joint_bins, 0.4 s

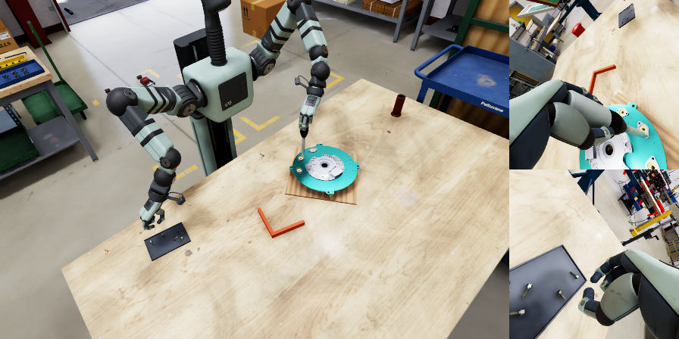R joints 158 51 -11 115 65 11 37, 336 -551 72, 0 0 -100, -2 -100 0, 3, tips 14 28 90, 15 51 92, 5 36 62, -9 34 56. L joints 158 20 14 116 -13 -27 -53, 446 89 214, -3 -5 -100, -43 90 -3, 27, tips 12 -19 104, 19 -59 106, 5 -58 105, -8 -36 47. Torso joints 630. Base. Camera 1077 -656 983, -55 42 -72, 66 75 -7

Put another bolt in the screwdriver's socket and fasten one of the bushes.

128 128 128 128 128 128 128 10 128 128 128 128 128 128 128 128 128 128 128 128 127 128 128 128 128 129 127 37 128 128 128 128 128 128 128 128 128 128 128 128 128 128 128 128
